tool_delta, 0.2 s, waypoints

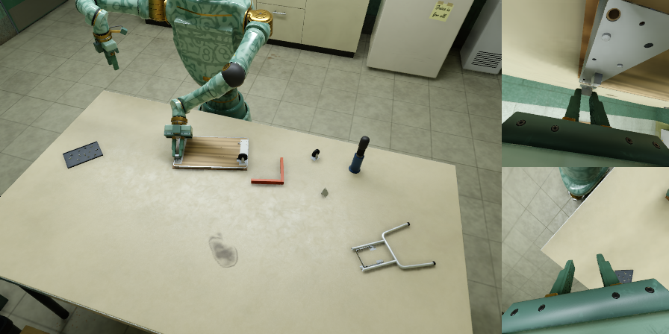R -594 840 1304, 0 100 1, 66 0 -75, 42. L -301 1048 967, -2 50 -87, 100 0 -2, 17. Base. Camera 1854, 0 76 65, 100 -1 0

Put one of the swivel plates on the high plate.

R500500500 L502501502500500500483 B500500500
